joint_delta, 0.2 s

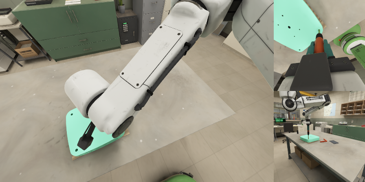R joints 20 105 -110 138 85 -66 146, 640 224 984, 0 1 -100, -49 -87 -1, 30. Torso joints 460. Base. Head -20 56. Camera 509 171 1369, 52 -19 -83, -34 -94 0

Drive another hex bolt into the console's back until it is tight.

R501500503498507501495471
